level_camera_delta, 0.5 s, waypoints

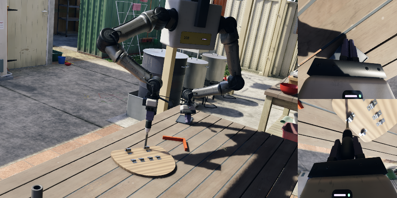R 87 605 1617, 0 100 0, -10 0 -99, 31. L 367 779 2083, 10 89 -44, -97 0 -23, 2. Base. Camera 801, 4 30 95, 99 -13 0

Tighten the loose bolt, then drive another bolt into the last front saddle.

R499503499500500500469 L499502499500500500501 B500500500
